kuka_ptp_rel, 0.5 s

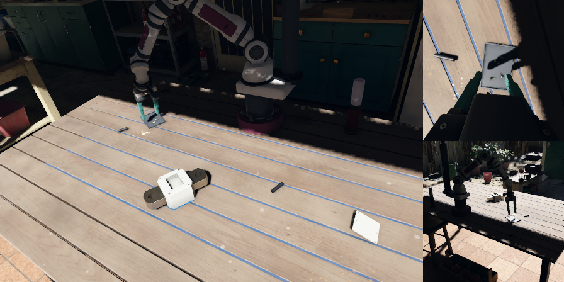R joints 61 42 103 -37 32 70, 168 -418 45, -12 -24 -96, -91 42 1, 50. Camera 872 454 650, -63 -51 -59, -54 83 -14

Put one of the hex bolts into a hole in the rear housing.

PTP_REL {A1 9.19, A2 7.03, A3 -21.79, A4 17.79, A5 24.11, A6 -41.04}
GRIP(58.3)
